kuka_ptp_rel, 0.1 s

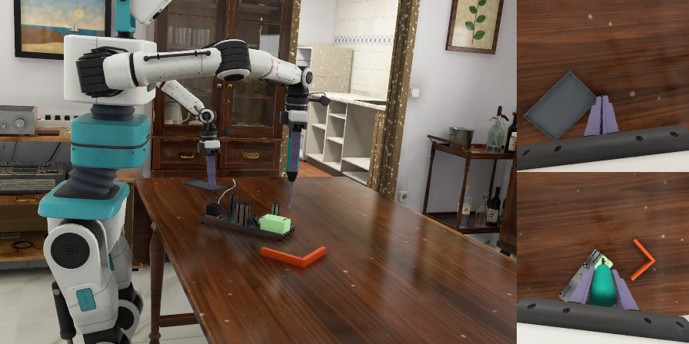R joints 101 1 -108 56 -71 82 -128, 557 -5 981, 1 0 -100, 0 -100 0, 37. L joints 54 93 -88 103 -90 49 24, 329 492 796, 11 -11 -99, 26 -96 14, 2. Torso joints 397. Base. Camera 319 -1539 1292, 9 97 -21, 99 -8 7

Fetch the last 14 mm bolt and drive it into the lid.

R: PTP_REL {A1 0.33, A2 0.01, A3 0.15, A4 0.33, A5 0.11, A6 0.21, A7 0.31}
R: GRIP(0.4)
L: PTP_REL {A1 -0.05, A2 -0.98, A3 0.42, A4 0.20, A5 3.55, A6 -1.11, A7 -10.22}
L: GRIP(0.0)
